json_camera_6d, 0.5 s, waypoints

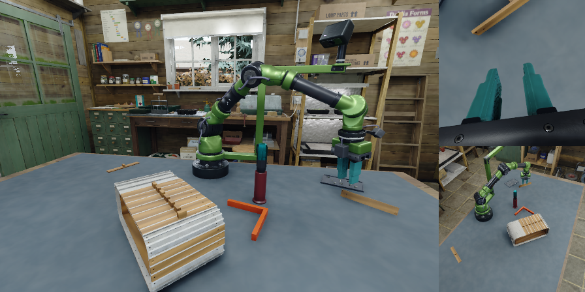R 407 98 639, 12 95 30, 32 25 -91, 30. Camera 366, 0 -97 -26
{"arm": {"position": [0.407, 0.098, 0.639], "rotation": [0.942, -0.201, 0.270, 0.316, 0.254, -0.914], "gripper": 0.030}}

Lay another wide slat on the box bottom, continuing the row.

{"arm": {"position": [0.510, 0.140, 0.679], "rotation": [0.753, -0.332, 0.569, 0.646, 0.203, -0.736], "gripper": 0.030}}
